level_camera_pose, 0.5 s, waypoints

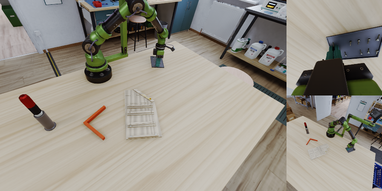R 153 566 831, 0 99 -13, 1 13 99, 6. Camera 584, 6 74 67, 100 -8 0
R538642458500599487501513599006

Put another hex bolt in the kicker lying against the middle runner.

R538631447508599485518513598000
